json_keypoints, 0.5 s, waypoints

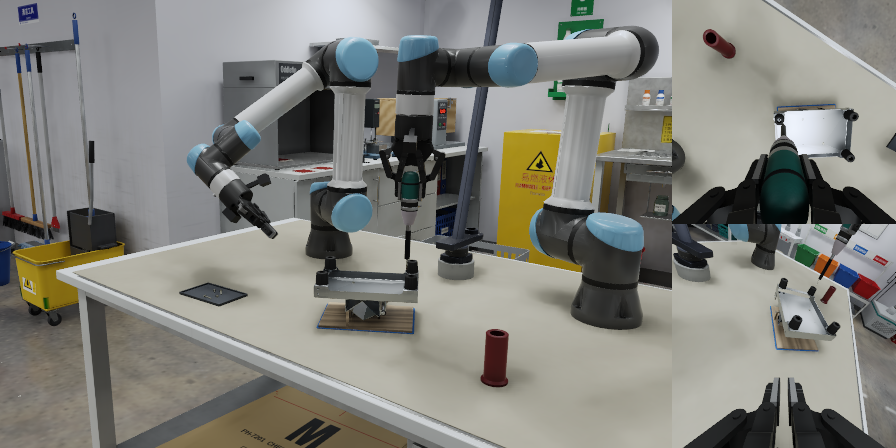R 445 -288 166, -11 80 -59, 87 36 33, 8. L 423 117 310, 0 -3 -100, 49 -87 2, 35. Camera 1437 779 503, -74 -63 -22, -65 76 0
{"right": {"points": [458.0, -383.8, 236.6, 432.9, -292.8, 161.1, 457.3, -282.7, 170.3]}, "left": {"points": [423.6, 120.1, 430.0, 436.9, 92.8, 310.7, 409.8, 140.5, 309.4]}}

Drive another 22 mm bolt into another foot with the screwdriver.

{"right": {"points": [494.4, -391.6, 237.2, 456.2, -319.2, 148.2, 474.8, -300.5, 160.2]}, "left": {"points": [421.7, 124.2, 420.9, 433.2, 103.9, 301.1, 410.9, 143.2, 300.8]}}
